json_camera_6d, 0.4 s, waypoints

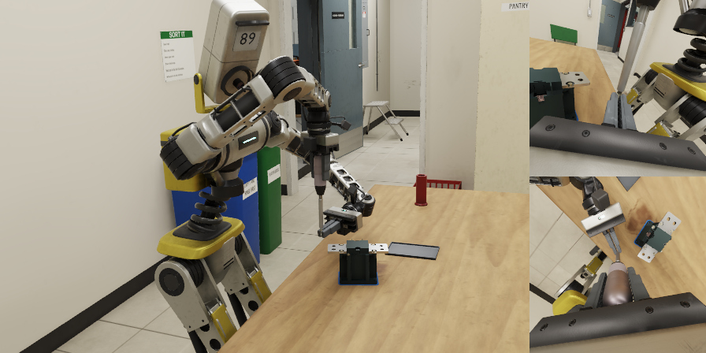R 157 -5 1575, 5 97 25, 58 17 -79, 35. L 170 163 1623, -68 36 -63, -71 -14 69, 3. Base. Camera 667, -6 -97 -25
{"right": {"position": [0.157, -0.005, 1.575], "rotation": [0.811, -0.186, 0.554, 0.582, 0.171, -0.795], "gripper": 0.035}, "left": {"position": [0.170, 0.163, 1.623], "rotation": [-0.157, -0.923, -0.351, -0.712, -0.140, 0.689], "gripper": 0.003}, "base": [0.000, 0.000, 0.000]}

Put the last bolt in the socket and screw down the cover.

{"right": {"position": [0.156, 0.003, 1.577], "rotation": [0.813, -0.181, 0.553, 0.581, 0.184, -0.793], "gripper": 0.022}, "left": {"position": [0.171, 0.163, 1.623], "rotation": [-0.157, -0.923, -0.351, -0.711, -0.140, 0.689], "gripper": 0.000}, "base": [0.000, 0.000, -0.001]}
